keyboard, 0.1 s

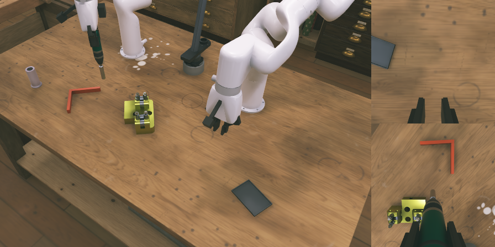R -321 630 1030, 0 100 1, -11 -1 99, 35. L 118 761 723, -5 100 -5, -82 -1 57, 21. Camera 947, 0 72 69, 100 -1 0

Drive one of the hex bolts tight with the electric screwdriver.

R> d22 f1 s6 x34 L> d5 r1 s2 l1
